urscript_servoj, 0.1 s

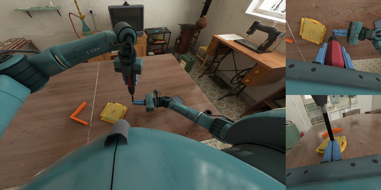R joints 23 29 -49 73 -37 52 -113, 456 -30 84, 17 98 0, 98 -17 0, 1. L joints 87 9 -81 85 -94 99 56, 454 -24 263, 1 1 -100, -34 -94 -2, 33. Torso joints 424. Base. Camera 104 -15 587, 62 -12 -77, -20 -98 0
servoj([0.4053, 0.5124, -0.8489, 1.2803, -0.6372, 0.9052, -1.9704]) # right
rq_move(252) # right
servoj([1.5240, 0.1519, -1.4113, 1.4809, -1.6430, 1.7263, 0.9744]) # left
rq_move(177) # left
set_torso([0.424])
set_base([0.000, 0.000, 0.0000])

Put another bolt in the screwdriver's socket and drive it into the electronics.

servoj([0.4052, 0.5102, -0.8490, 1.2761, -0.6372, 0.9064, -1.9724]) # right
rq_move(236) # right
servoj([1.5216, 0.1540, -1.4053, 1.4781, -1.6336, 1.7258, 0.9704]) # left
rq_move(255) # left
